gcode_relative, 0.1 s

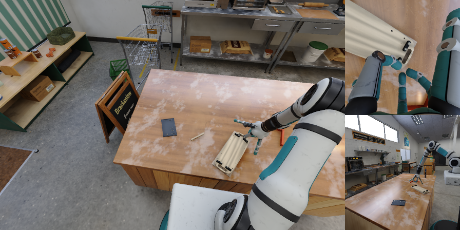R 573 -201 78, 22 21 -95, 56 -82 -5, 16, tips 0 -16 132, 113 -37 129, 9 13 132, -10 13 132, -111 -36 131. Base. Camera 17 196 900, 61 9 -78, 15 -99 0

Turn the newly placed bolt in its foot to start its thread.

G91 G1 X0.6 Y0.3 Z0.0 A-2.8 B0.1 C8.7 S17.2
